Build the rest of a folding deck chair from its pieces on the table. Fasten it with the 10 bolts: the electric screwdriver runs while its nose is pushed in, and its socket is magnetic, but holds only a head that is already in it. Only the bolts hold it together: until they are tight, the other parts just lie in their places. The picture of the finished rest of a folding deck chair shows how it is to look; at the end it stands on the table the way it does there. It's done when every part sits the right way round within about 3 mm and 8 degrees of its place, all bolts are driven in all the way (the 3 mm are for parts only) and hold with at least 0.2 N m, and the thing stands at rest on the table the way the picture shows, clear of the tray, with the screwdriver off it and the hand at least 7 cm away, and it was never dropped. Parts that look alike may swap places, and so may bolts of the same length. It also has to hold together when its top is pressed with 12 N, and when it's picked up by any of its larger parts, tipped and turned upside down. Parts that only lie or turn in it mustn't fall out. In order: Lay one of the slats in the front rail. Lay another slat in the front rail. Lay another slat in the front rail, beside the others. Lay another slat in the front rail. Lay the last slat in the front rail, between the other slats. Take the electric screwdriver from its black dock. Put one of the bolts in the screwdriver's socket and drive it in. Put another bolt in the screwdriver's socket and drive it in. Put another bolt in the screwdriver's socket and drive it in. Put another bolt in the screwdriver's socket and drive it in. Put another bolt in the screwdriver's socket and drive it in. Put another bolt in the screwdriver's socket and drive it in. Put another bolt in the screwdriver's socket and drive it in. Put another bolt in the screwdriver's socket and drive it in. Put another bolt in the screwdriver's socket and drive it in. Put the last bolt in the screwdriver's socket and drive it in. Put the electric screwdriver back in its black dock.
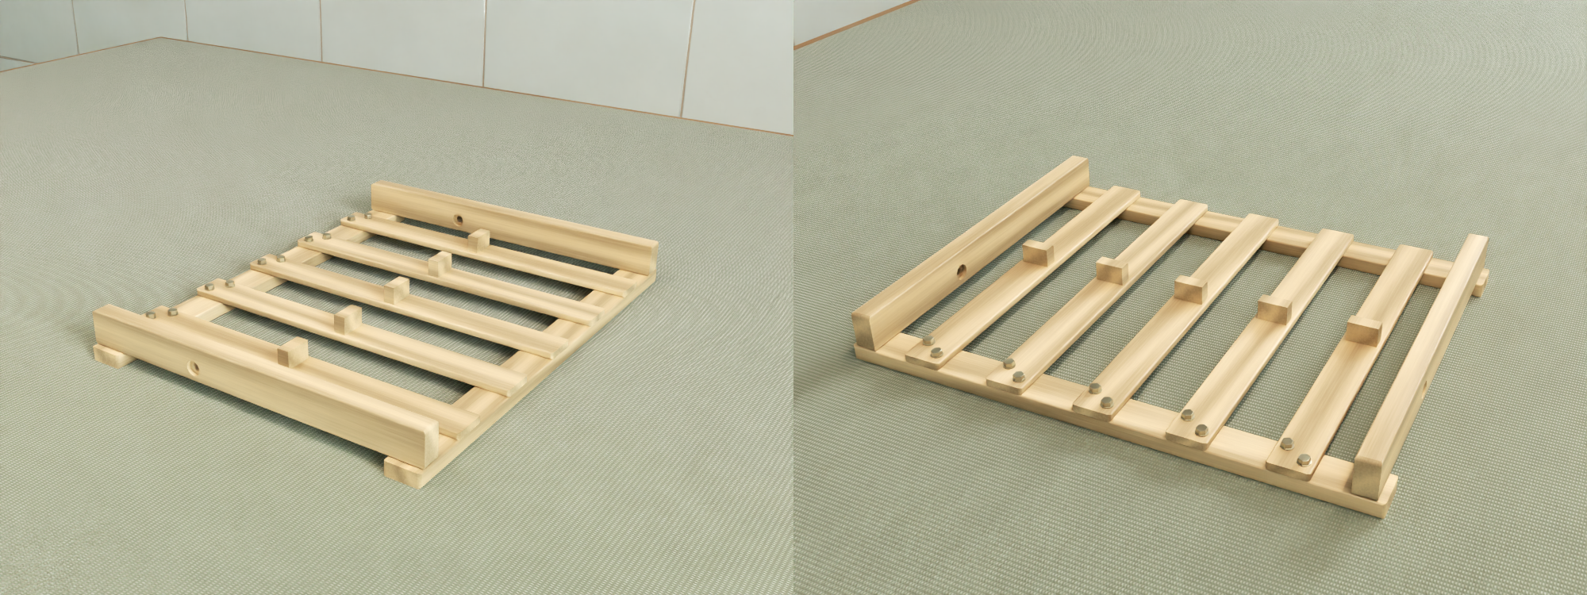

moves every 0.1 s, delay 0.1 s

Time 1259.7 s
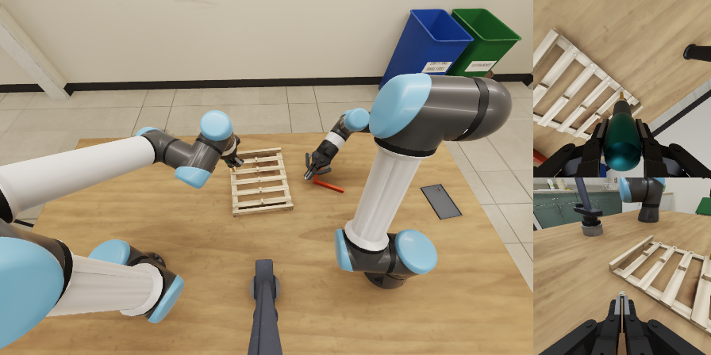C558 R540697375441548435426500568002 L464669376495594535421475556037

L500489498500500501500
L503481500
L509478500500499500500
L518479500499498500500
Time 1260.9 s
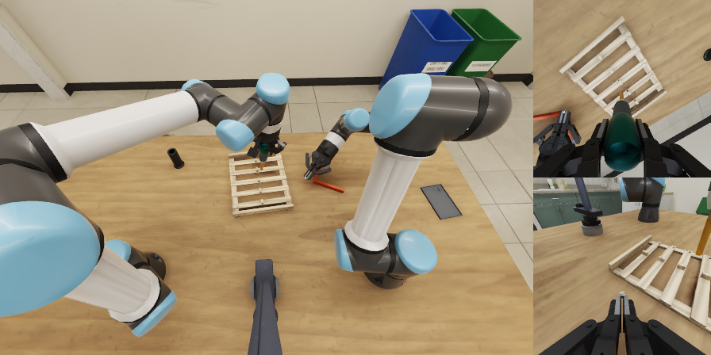C558 R540697375441548435426500567002 L499652375492598518413485546037

L546489500493493497500
L545490500493493497500
L543490500493494496500
L539491501494494496500
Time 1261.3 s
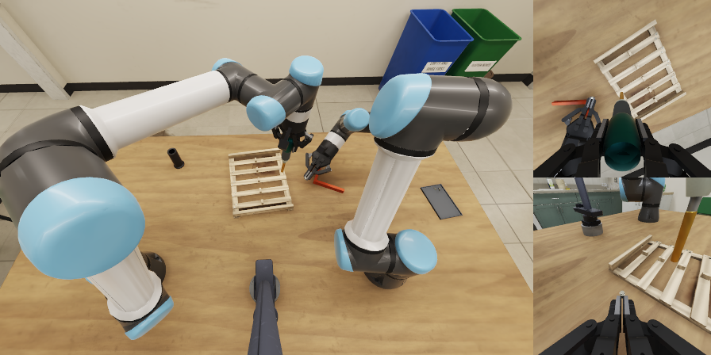C558 R540697375441548435426500567002 L519647374494600507408492538037

L534492501495494497500
L526496501496495498500
L520502501497497498500
L514508501498498498500
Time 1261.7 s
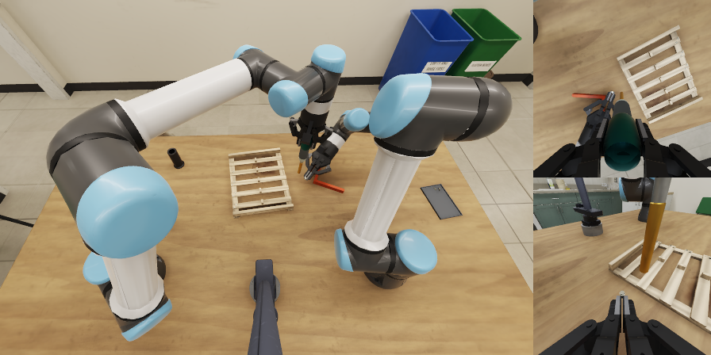C558 R540697375441548435426500567002 L532645375497600500405498531037

L508510500
L503508500
hold
L500500500
